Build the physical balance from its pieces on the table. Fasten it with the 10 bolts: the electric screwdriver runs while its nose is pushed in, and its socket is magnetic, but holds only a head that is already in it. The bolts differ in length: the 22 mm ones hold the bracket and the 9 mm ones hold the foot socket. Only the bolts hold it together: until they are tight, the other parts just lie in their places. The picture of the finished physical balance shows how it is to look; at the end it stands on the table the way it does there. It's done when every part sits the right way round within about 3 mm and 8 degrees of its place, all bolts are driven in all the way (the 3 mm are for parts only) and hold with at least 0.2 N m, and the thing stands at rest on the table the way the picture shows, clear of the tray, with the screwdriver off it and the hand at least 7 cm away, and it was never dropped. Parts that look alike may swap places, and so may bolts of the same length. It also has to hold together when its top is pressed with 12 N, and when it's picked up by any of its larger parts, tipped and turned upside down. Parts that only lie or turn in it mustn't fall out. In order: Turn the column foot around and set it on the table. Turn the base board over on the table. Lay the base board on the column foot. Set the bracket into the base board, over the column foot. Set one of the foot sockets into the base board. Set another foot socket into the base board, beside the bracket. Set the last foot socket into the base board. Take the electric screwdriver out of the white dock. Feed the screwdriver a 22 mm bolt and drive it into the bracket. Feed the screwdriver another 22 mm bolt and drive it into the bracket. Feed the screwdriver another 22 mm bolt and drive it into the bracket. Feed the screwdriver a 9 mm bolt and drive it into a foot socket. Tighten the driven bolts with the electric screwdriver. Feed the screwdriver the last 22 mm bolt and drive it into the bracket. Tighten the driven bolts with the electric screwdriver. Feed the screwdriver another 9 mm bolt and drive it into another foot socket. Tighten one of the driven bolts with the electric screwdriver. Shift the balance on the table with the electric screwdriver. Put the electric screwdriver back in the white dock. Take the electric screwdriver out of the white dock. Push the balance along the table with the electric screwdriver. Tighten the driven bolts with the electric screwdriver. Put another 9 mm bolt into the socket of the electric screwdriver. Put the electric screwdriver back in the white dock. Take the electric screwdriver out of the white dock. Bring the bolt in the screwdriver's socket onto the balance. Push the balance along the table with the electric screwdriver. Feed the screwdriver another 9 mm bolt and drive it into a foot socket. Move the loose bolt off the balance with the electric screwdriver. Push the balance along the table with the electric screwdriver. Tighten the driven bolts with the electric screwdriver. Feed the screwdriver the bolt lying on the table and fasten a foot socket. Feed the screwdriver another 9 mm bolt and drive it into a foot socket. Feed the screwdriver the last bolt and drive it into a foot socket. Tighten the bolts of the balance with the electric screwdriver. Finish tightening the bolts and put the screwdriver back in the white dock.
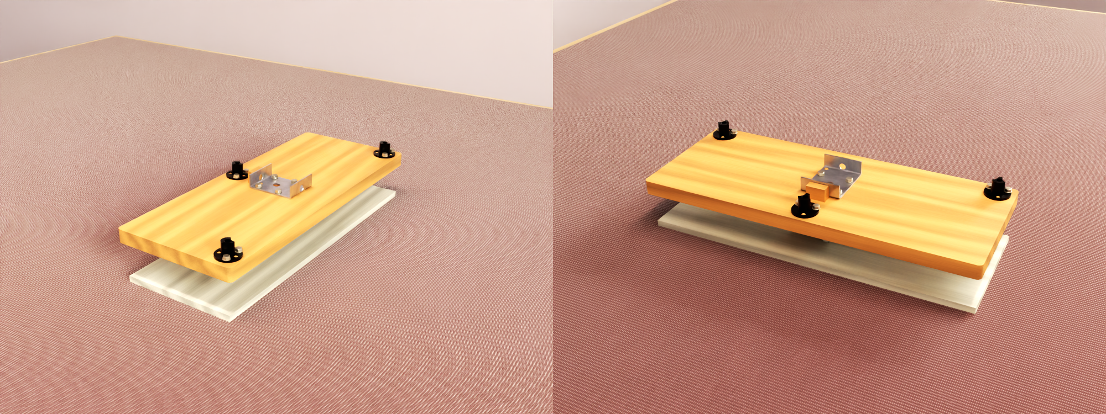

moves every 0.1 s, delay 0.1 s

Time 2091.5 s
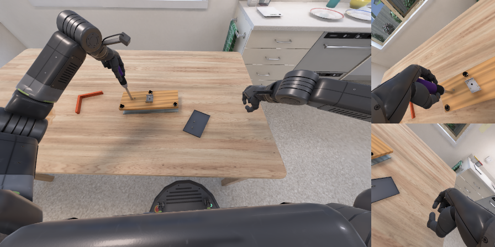C558 R564602334499600500493500600002t518534607i518560608m507543574r490540566l479539560e630542264 L428586364497600493519493402022t516472624i524436625m506434624r490457556l478458550e391567284 E497553

L495498497
L489497496
L487498494
L487498492
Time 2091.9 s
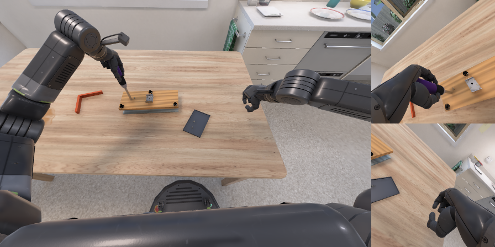C558 R564601334499600500493500600002t518534607i518560608m507543574r490540566l479539560e630541263 L426586363497600493519493402022t516472624i524436625m506434624r490457556l478458550e390566283 E497553

L490498492
L497497495
L504497500
L511498503
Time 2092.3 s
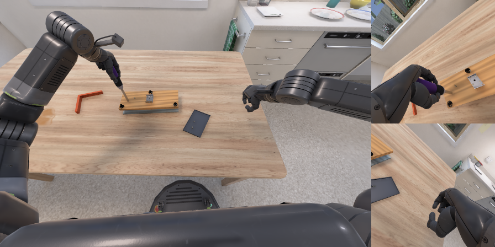C558 R564601334499600500493500600002t518534607i518560608m507543574r490540566l479539560e630541264 L424585361498600493519493402022t516472624i524436625m506434624r490457556l478458550e388567281 E497553

L514498503
L514498501
L512498500
L507495501
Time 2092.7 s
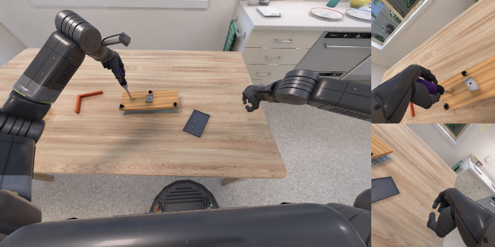C558 R564601334499600500493500600002t518534607i518560608m507543574r490540566l479539560e630541263 L429585362497600493519493402022t516472624i524436625m506434624r490457556l478458550e390567283 E497553

L501491502
L492490504
L485492504
L486495502
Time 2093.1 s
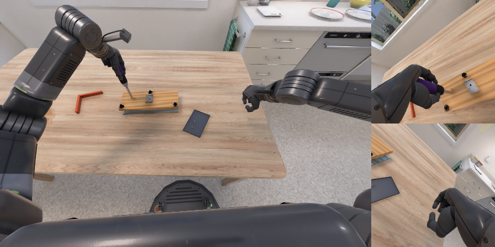C558 R564601334499600500493500600002t518534607i518560608m507543574r490540566l479539560e630541264 L428583363497600493519493402022t516472624i524436625m506434624r490457556l478458550e391566284 E497553

hold
hold
hold
hold
